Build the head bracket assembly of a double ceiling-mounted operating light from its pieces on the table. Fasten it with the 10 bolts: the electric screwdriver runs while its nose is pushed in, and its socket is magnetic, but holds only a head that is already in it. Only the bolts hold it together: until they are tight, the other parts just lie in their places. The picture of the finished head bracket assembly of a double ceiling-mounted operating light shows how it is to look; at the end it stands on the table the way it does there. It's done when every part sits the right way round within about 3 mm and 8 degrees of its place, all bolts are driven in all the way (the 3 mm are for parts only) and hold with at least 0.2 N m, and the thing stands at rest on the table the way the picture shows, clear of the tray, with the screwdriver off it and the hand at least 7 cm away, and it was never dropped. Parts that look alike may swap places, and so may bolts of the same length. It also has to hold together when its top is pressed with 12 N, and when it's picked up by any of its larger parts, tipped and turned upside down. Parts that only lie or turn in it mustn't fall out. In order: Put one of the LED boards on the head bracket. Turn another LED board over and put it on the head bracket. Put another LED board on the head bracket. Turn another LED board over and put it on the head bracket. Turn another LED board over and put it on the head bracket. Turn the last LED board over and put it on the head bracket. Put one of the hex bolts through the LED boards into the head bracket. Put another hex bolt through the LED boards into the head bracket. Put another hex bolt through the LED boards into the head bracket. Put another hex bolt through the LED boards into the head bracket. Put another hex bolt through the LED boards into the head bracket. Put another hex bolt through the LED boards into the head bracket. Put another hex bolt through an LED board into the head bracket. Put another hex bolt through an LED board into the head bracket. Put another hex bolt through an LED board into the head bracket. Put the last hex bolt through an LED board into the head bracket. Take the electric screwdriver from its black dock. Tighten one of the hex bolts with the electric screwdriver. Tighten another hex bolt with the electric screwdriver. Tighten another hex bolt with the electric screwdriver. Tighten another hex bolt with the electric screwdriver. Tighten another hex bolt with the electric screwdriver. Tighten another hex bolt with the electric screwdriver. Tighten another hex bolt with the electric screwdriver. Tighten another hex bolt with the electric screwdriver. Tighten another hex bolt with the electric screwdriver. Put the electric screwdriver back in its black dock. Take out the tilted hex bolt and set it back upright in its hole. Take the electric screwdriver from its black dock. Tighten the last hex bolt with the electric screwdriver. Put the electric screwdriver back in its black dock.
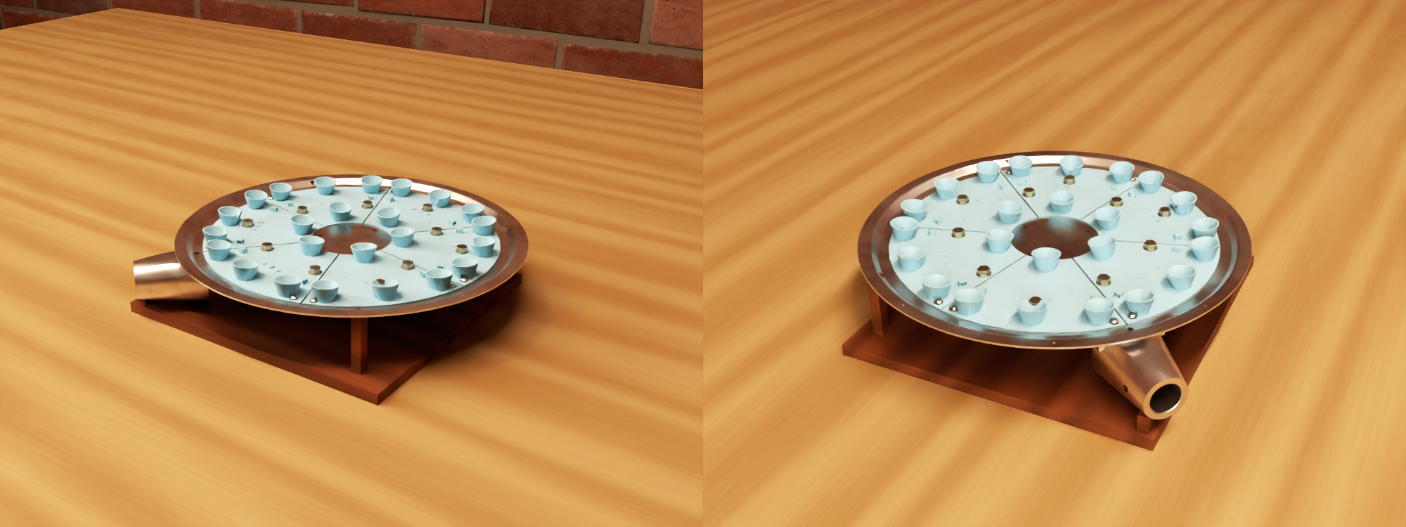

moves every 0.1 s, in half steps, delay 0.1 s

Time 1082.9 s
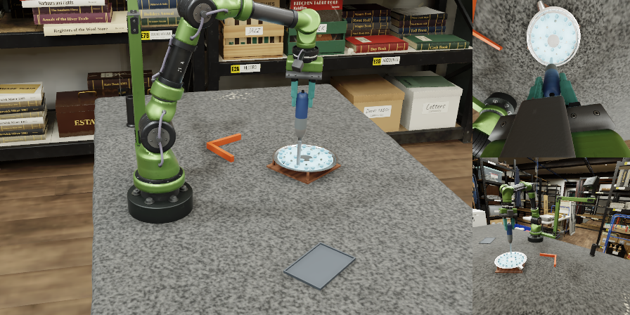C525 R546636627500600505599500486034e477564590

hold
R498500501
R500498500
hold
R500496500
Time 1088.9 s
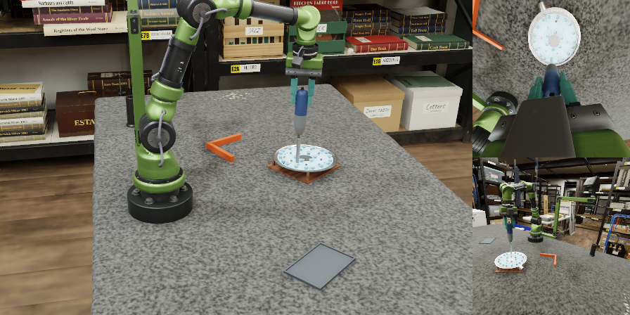C525 R545634627500600505599501486034e476564589

R500492517
R502494521497500499500
R502498516
hold
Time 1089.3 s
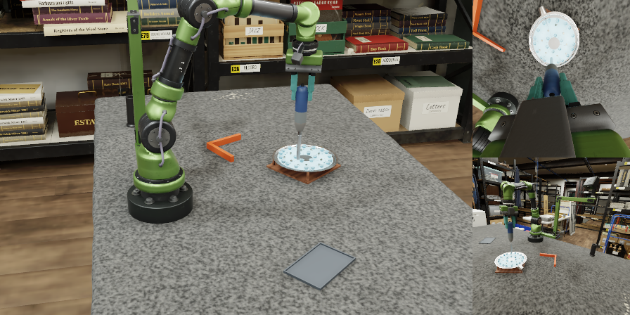C525 R545632630501600504599500486034e477564591

R500498500
hold
hold
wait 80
R506500498501500504500
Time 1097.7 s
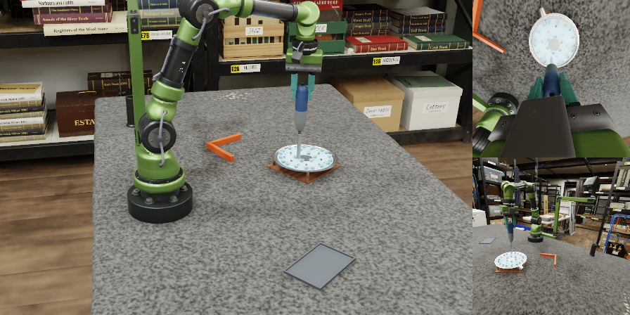C525 R546632631501600504599500486034e477565591

R515502490504500509500
R522506485503500514500
R524506484504500516500
R524506484504500516500
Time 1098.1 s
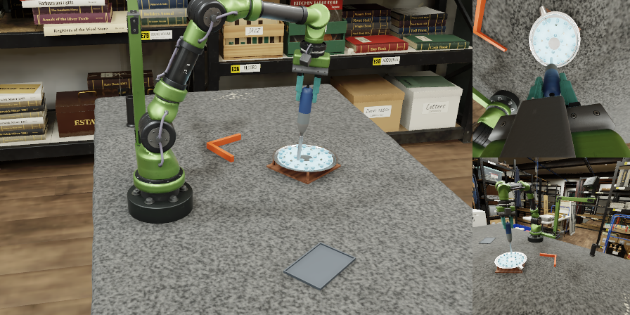C525 R549633628493600506599508486034e482566591

R522506485505500513500
R519506488504500511500
R517504489502500510500
R516504492501500508500
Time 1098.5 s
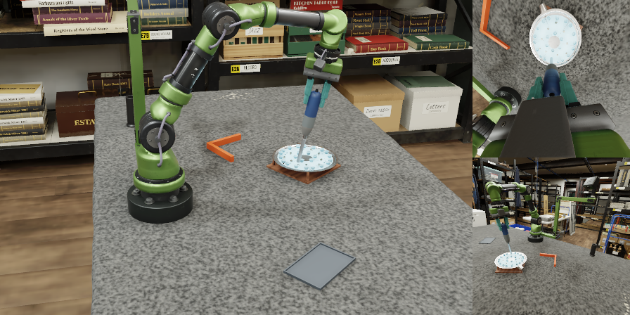C525 R554635625483598509597518487034e490571591

R512502493503500507500
R509500494502500506500
R505500496501500504500
R503500497
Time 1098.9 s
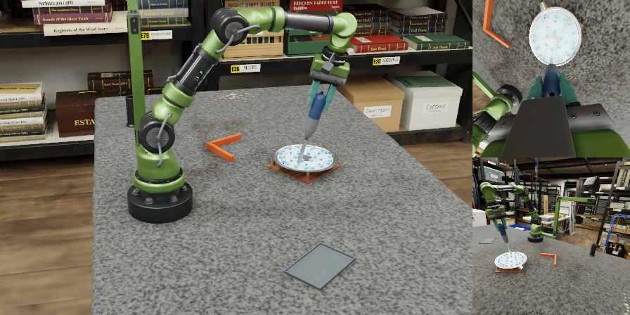C525 R556635624478597511596523487034e495574591

hold
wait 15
R500498500501502502500
R498498501
R498498501500504500500
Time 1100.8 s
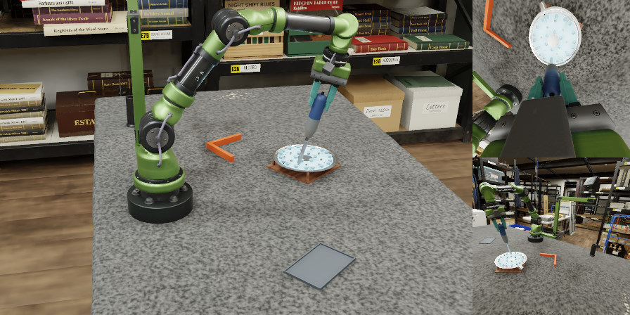C525 R556635624478597511596524487034e496574590

hold
hold
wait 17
R501500497
hold
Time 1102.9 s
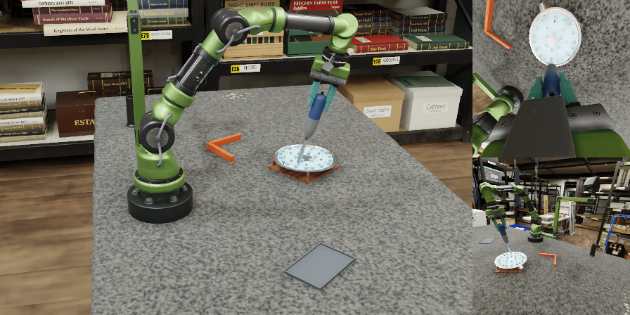C525 R556635624478597512596523485034e496574590

hold
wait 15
R500500500
R500502500
R500502500
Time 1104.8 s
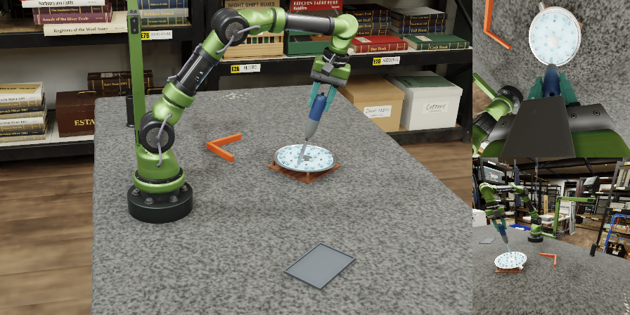C525 R556636623478597512596523485034e496574590

R500502500
R500502500
R500502500
R500500500500502500500
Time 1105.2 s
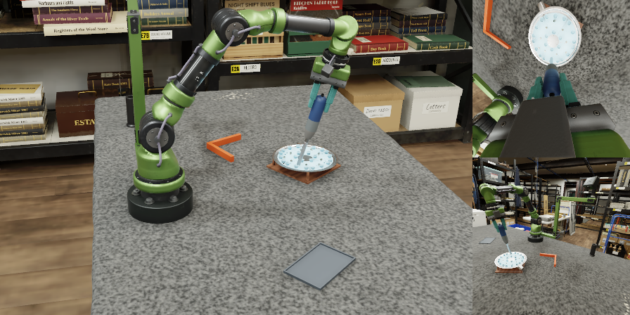C525 R556637623478597512596524485034e496574590

hold
R500500500500500500500
hold
hold
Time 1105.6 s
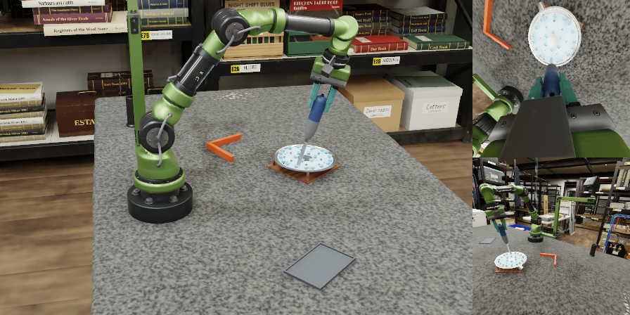C525 R556637623478597512596524484034e496574590

hold
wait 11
R498500501500502500500
R496500500499504498500
R494498500497508497500
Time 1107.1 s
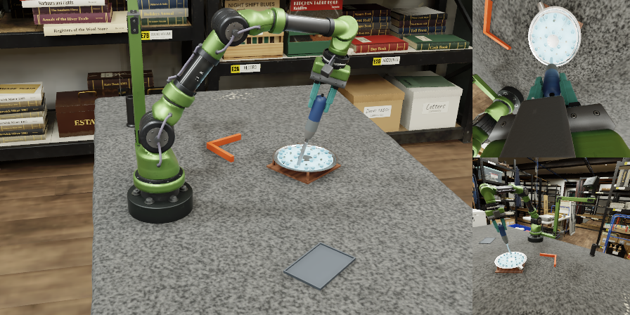C525 R556637623478597512596523483034e496574590

R490498502496514495500
R486496501495518493500
R484496502495520493500
R484496502495522493500
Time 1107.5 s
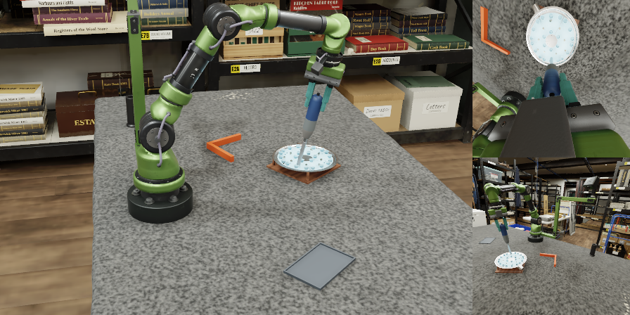C525 R553636624484598511594518472034e491571590

R483496505494524491500
R481496506494526491500
R481496506494526491500
R483496507494524491500
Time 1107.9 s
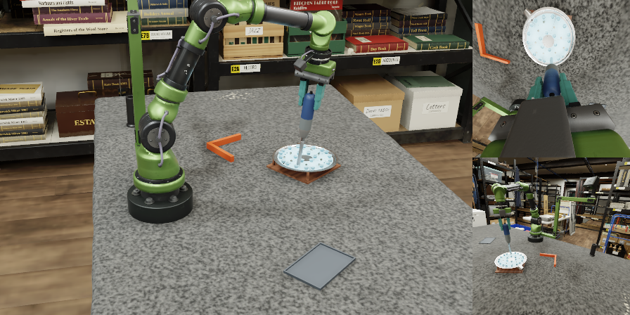C525 R550636625493599509588510454034e483567590

R483498507495522493500
R487498505495520493500
R490496506496518495500
R491496506496514495500
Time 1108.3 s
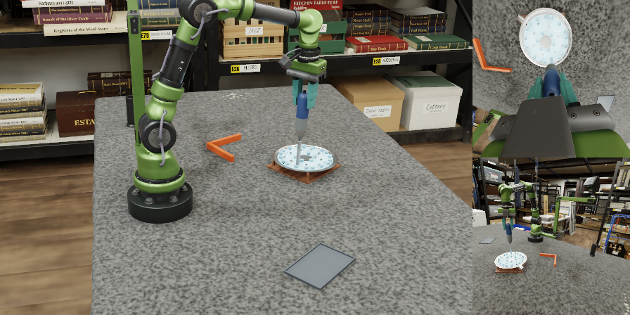C525 R546635626501600505580503440034e477564590

R494498502499508496500
R498498501499504498500
R500498500
hold
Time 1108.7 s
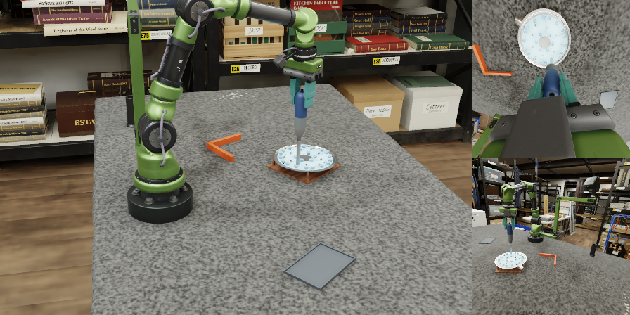C525 R545635627503600504576500436034e475564591

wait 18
R500500500
R500502500
R500506500
R500508500
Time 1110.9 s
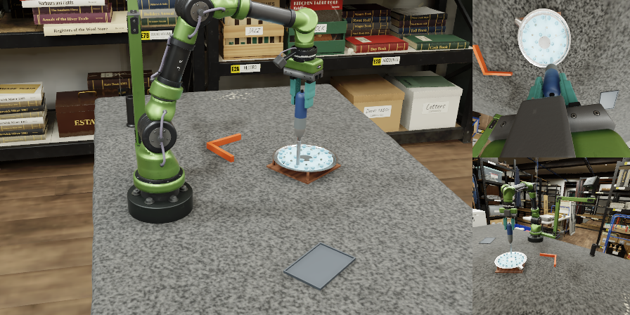C525 R546636627503600504577500436034e475564591

R500512500
R498514501
R498514501
R497514499
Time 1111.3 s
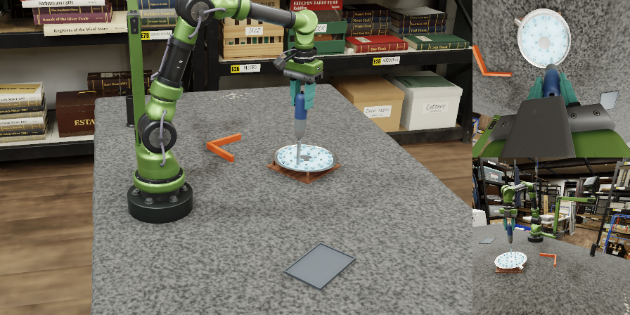C525 R546637627503600504577500436034e475564591

hold
hold
hold
R499514498
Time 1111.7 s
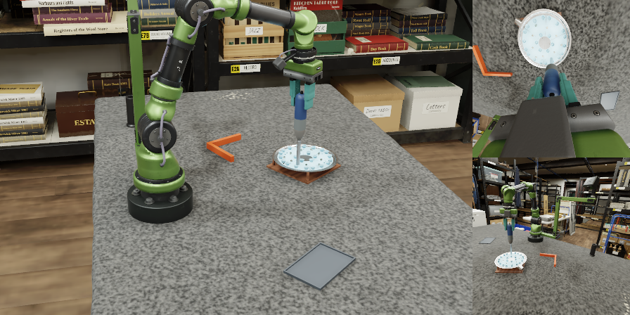C525 R545637627503600504577500436034e475564591

hold
R499516498
hold
hold
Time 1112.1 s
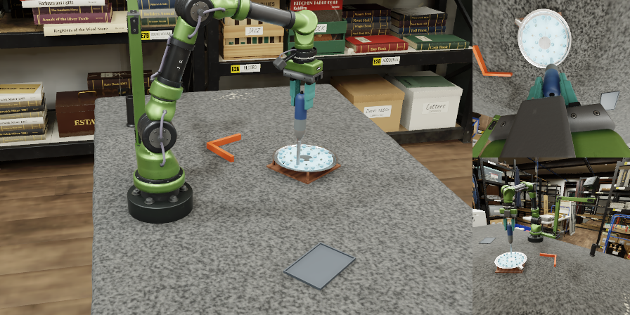C525 R546637627503600504577500436034e475564591

hold
R499514498
hold
hold
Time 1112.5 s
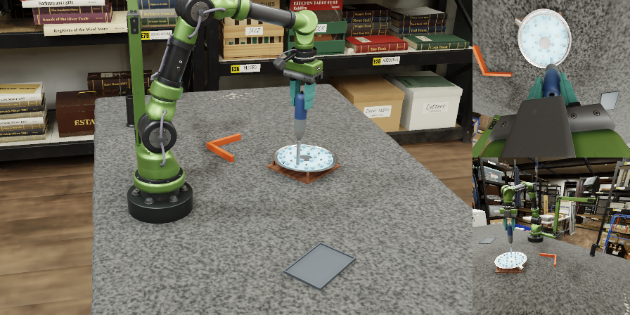C525 R546637627503600504577501436034e475564591

hold
hold
hold
hold
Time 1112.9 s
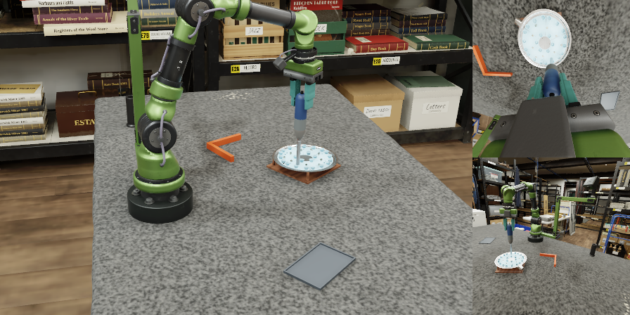C525 R546637627503600504577500436034e475564591

hold
hold
hold
hold
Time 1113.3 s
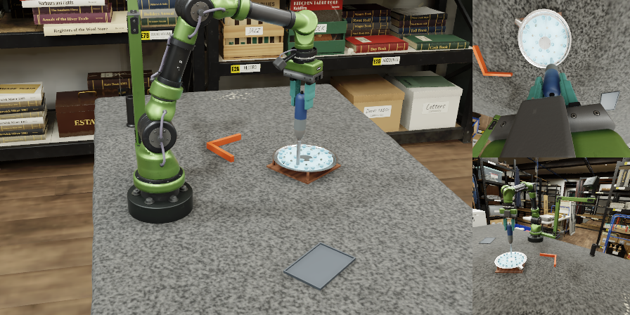C525 R546637627503600504577501436034e475564591

hold
hold
hold
hold
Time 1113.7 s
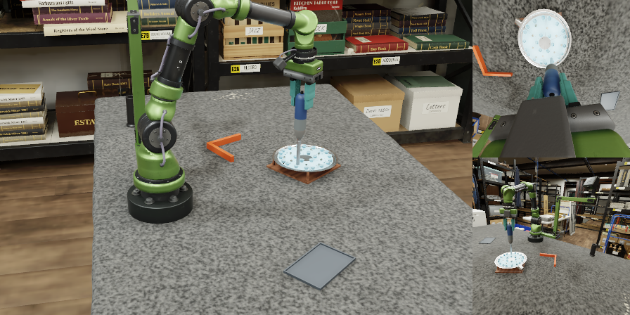C525 R546637627503600504577500436034e475564591

R499512498
R499510498
R499506498
R499504498
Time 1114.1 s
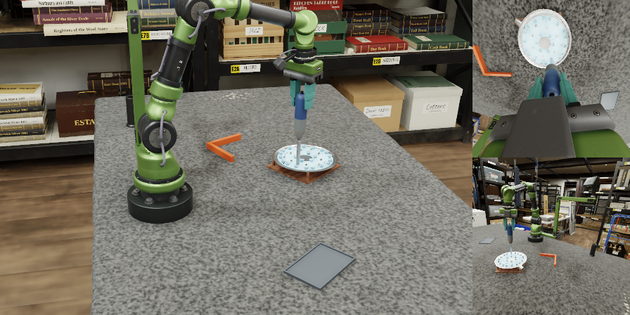C525 R546637627503600504577501436034e475564591

R499504498
hold
hold
hold
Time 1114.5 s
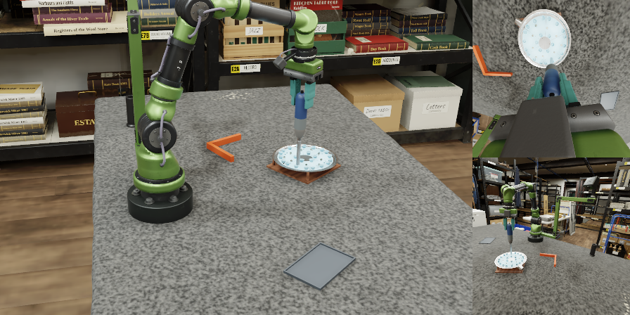C525 R546636627503600504577500436034e475564591

hold
hold
hold
hold
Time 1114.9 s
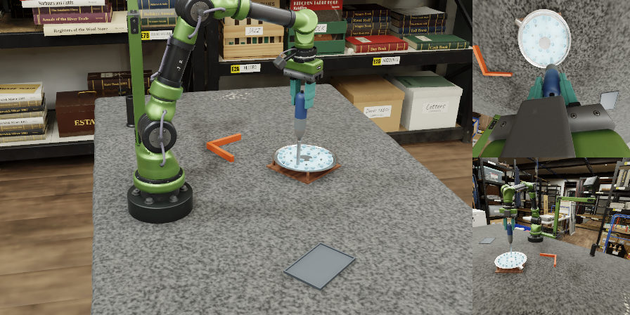C525 R546636627503600504577500436034e475564591

hold
hold
hold
hold
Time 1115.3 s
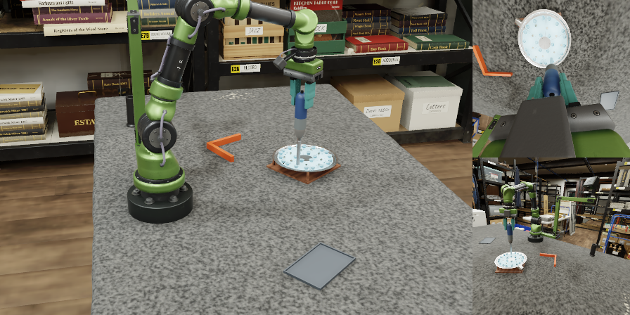C525 R546636627503600504577500436034e475564591

hold
hold
hold
hold
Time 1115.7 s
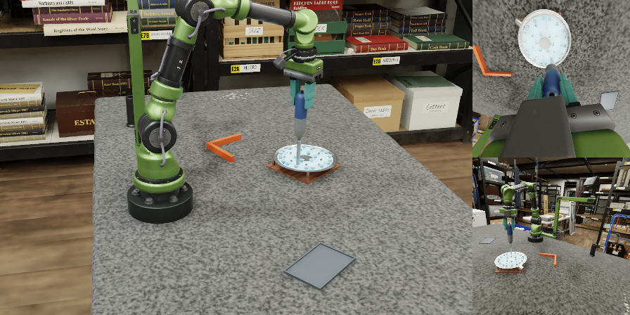C525 R546636627503600504577500436034e475564591

hold
hold
hold
hold
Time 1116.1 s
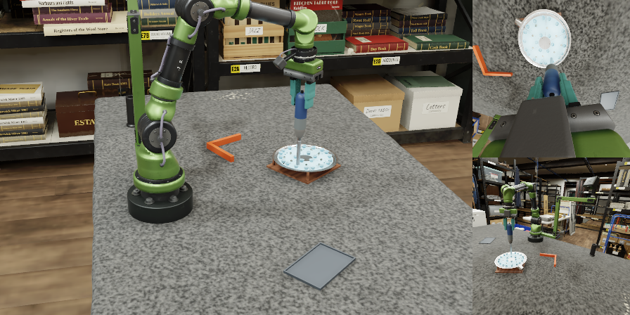C525 R546636627503600504577500436034e475564591

hold
R497508499
R497510499
R499512498
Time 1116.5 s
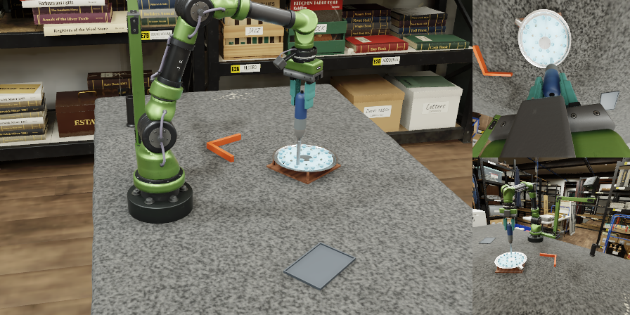C525 R546636627503600504577500436034e475564591

R499512498
R500510500
hold
R498510501
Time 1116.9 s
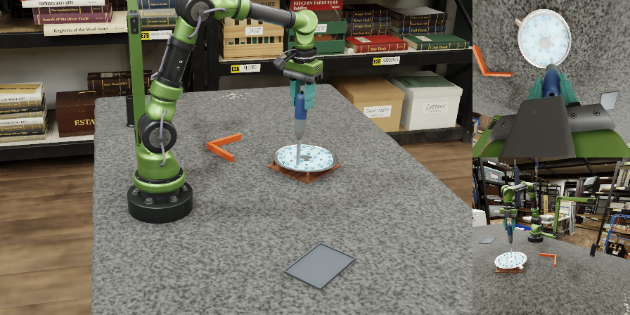C525 R546637627503600504577500436034e475564591

hold
R497510497
hold
R497510497
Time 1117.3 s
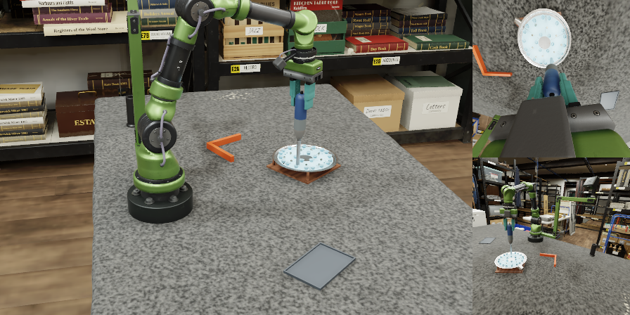C525 R545637627503600504577500436034e475564591

hold
R499510498
R501508497
R501508497
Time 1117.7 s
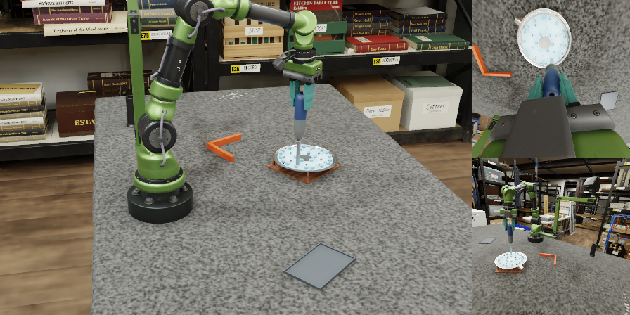C525 R545637627503600504577500436034e475564591

hold
R502508499
hold
R501508502
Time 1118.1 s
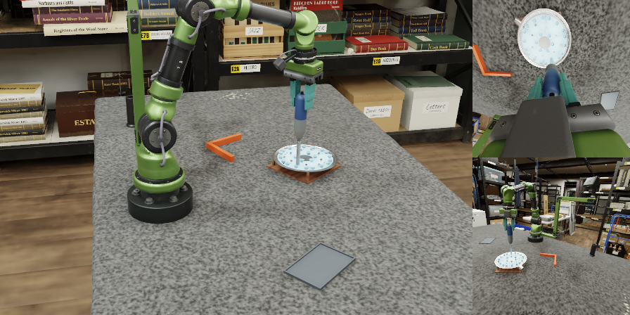C525 R546637627503600504577501436034e475564591

hold
R497508499
hold
R499510498
